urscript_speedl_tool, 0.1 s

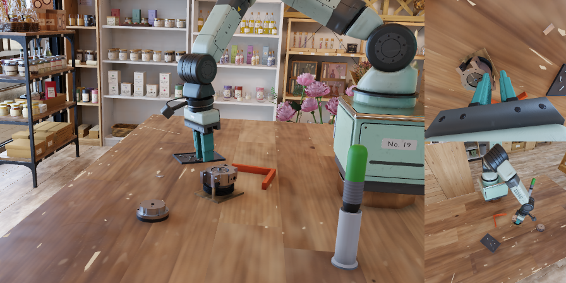R -8 335 1123, 11 99 7, -55 0 83, 22. Camera 430, 1 26 97, 100 -3 0

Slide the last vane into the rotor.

speedl(in_tool([0.172, 0.151, -0.005, 0.12, 0.05, 1.08]), a=5)
rq_move(191)
